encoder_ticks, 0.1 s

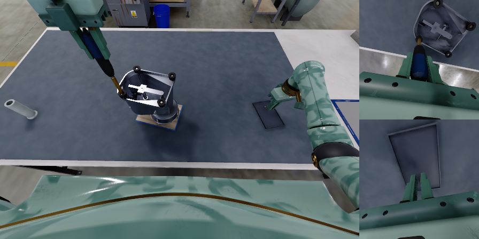R joints 34 32 -8 74 76 -124 -152, 497 -429 802, -1 0 -100, -23 97 0, 10. L joints 109 48 -82 110 150 -128 -69, 435 211 1124, 0 0 -100, 0 -100 0, 28. Torso joints 333. Base. Head 1 62. Camera 131 1 1350, 47 1 -89, 2 -100 0
2433,2413,1960,2895,2910,638,318,10,3287,2589,1112,3302,3752,588,1263,28,333,0,0,2048,2061,2757

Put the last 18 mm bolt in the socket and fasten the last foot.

2434,2412,1959,2895,2910,637,319,10,3280,2587,1110,3301,3747,589,1261,18,333,0,0,2048,2061,2757
